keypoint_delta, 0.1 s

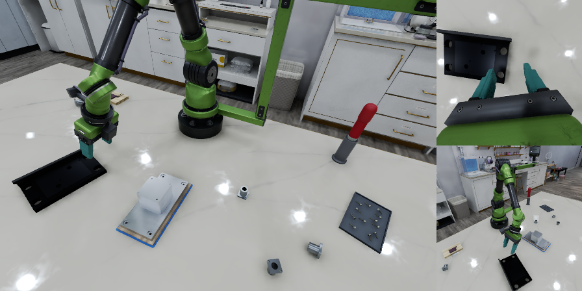R -321 428 455, -35 92 15, 39 0 92, 60. Camera 500, 4 67 74, 100 -6 0

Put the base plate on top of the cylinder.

R481489496507504512528504501
